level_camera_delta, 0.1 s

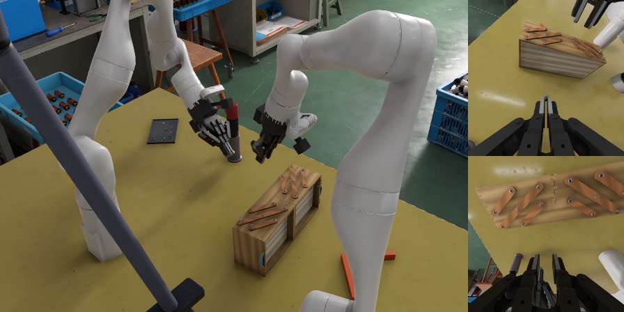R 48 715 975, -24 95 22, -68 0 -73, 20. L -55 791 1104, 49 67 -55, -52 -28 -81, 3. Camera 945, -2 60 80, 100 4 0

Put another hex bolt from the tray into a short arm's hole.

R500500500 L530488460500506481501
